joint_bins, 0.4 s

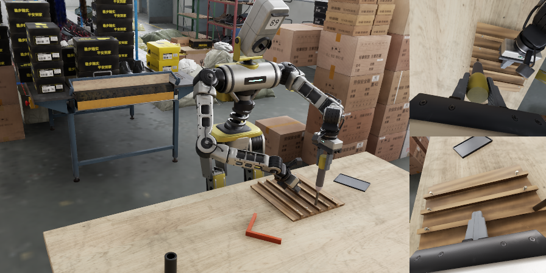R joints 39 20 -69 82 75 -48 131, 401 68 37, 0 70 -71, 100 2 1, 0. L joints 68 13 -61 72 62 -105 -41, 519 69 212, 0 0 -100, -100 2 0, 36. Torso joints 463. Base. Camera 1486 -1018 897, -80 45 -39, 47 88 5

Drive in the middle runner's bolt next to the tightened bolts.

128 128 128 128 128 128 128 0 128 128 128 128 128 128 128 0 128 128 128 128
